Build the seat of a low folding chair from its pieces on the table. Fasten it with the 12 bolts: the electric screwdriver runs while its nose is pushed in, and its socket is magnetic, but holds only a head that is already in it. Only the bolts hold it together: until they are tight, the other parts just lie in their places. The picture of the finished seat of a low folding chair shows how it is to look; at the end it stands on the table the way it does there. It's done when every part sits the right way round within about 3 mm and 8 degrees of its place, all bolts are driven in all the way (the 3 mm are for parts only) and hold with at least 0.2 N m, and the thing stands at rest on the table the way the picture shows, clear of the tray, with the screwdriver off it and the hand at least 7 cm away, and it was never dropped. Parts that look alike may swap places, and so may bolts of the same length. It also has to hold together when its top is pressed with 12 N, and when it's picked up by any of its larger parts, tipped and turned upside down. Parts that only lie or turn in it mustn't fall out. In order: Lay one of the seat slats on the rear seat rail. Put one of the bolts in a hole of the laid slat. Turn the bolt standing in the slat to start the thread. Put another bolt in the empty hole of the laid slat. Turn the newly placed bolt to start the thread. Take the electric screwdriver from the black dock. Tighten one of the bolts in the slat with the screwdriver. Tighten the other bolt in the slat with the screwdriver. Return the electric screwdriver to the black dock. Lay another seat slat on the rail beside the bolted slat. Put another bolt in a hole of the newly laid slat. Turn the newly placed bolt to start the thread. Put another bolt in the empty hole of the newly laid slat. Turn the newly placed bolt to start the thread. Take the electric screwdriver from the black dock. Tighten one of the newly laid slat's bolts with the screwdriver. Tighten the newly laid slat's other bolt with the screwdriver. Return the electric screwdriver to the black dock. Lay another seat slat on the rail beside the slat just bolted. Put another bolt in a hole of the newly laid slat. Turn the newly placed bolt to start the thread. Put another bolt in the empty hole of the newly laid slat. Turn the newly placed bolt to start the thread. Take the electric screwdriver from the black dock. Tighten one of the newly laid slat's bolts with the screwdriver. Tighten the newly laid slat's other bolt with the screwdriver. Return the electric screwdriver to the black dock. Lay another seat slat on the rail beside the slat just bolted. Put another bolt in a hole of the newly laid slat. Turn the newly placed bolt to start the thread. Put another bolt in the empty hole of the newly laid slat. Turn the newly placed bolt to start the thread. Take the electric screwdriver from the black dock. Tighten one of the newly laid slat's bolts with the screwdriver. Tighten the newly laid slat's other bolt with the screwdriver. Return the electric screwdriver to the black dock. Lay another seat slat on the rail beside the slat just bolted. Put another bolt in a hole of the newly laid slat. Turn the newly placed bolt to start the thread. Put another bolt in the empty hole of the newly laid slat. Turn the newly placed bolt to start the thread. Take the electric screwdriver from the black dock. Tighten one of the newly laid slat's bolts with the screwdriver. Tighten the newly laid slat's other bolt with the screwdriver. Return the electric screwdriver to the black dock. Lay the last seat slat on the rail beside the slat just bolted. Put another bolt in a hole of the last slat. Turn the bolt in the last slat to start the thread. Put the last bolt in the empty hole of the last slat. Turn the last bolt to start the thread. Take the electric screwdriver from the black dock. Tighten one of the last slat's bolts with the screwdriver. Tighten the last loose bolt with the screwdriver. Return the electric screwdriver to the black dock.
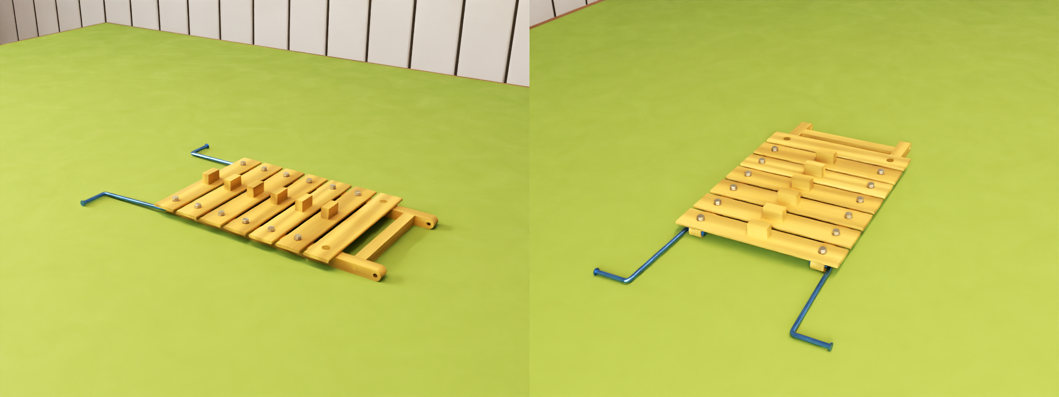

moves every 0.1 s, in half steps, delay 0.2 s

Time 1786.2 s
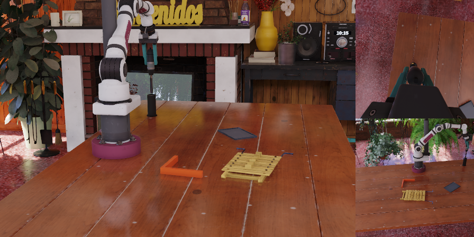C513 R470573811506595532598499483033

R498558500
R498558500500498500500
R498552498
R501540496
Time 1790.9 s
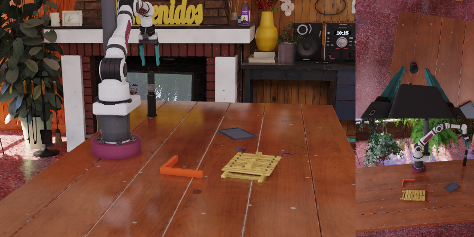C513 R470571810506595532599499483055

done
